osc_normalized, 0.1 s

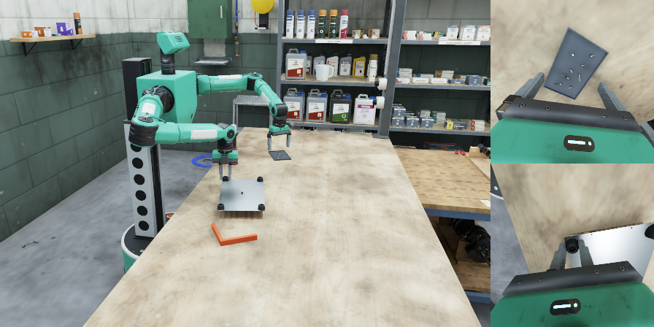R 440 -352 58, 0 0 -100, 98 18 0, 25. L 618 155 53, 0 0 -100, -77 -63 0, 110. Base. Camera 854 -1918 720, -19 92 -35, 98 20 0

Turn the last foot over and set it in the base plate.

[0.001, 0.004, -0.003, 0.000, 0.000, 0.000, 0.99, 0.000, 0.000, 0.000, 0.000, 0.000, 0.000, -1.00, 0.000, 0.000, 0.000]
